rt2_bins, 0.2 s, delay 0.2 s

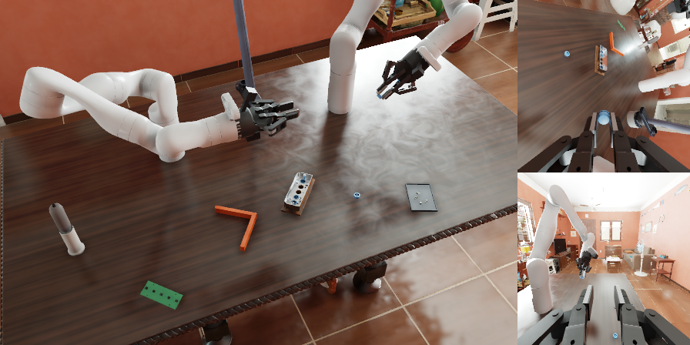R 444 -53 370, 0 100 0, 100 0 0, 30. L 320 334 241, 0 -77 -64, -49 -56 67, 16. Camera 1359 -446 1132, -68 23 -70, 36 93 -4

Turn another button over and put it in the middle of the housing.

0 128 128 128 128 128 128 166 142 96 144 108 100 114 225
